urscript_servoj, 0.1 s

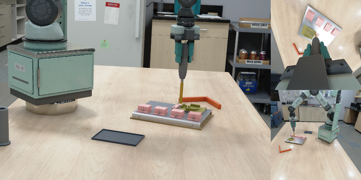R joints -48 38 -5 97 5 45 64, 363 327 223, 0 1 -100, -40 -91 -1, 31. Camera 1439 -890 502, -71 66 -24, 67 74 4
servoj([-0.8337, 0.6550, -0.0859, 1.6998, 0.0911, 0.7838, 1.1187])
rq_move(171)

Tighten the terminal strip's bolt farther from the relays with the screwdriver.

servoj([-0.8339, 0.6535, -0.0861, 1.6991, 0.0911, 0.7858, 1.1191])
rq_move(255)
